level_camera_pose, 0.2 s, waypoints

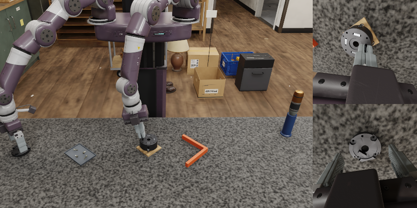R -569 700 830, 0 100 0, -70 0 71, 94. L -61 667 846, 21 98 -1, -98 21 2, 4. Base. Camera 748, 0 53 85, 100 0 0
R358675457500600500430500571094 L485667462521598499402521502004 B500500500

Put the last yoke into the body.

L485668462521598499402521502000
